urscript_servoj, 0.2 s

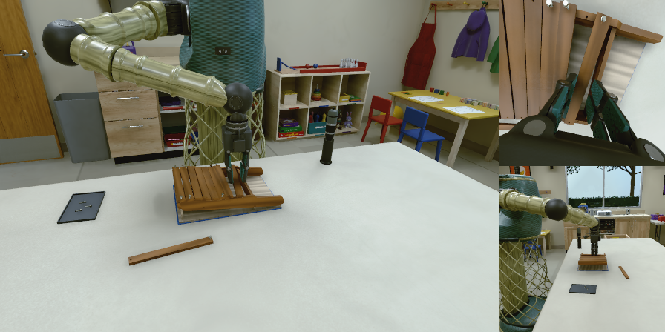R joints 83 26 76 106 79 76 76, 648 36 82, 0 0 -100, -12 99 0, 27. Torso joints 719. Base. Camera 1463 5 517, -89 8 -45, 8 100 2
servoj([1.4550, 0.4515, 1.3228, 1.8489, 1.3801, 1.3206, 1.3198])
rq_move(193)
set_torso([0.719])
set_base([0.000, 0.000, 0.0000])

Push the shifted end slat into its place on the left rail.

servoj([1.4586, 0.4402, 1.3206, 1.8414, 1.3849, 1.3185, 1.2706])
set_base([0.000, 0.000, -0.0001])
